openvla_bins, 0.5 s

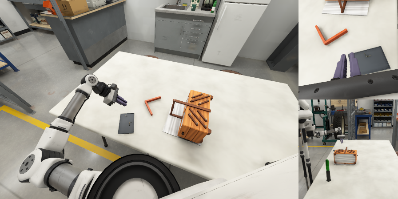R -150 23 689, 66 49 57, 0 75 -66, 9. Base. Head -16 49. Camera 668, 0 -65 -76

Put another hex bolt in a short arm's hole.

91 153 161 122 186 146 23 128 128 128 128 128
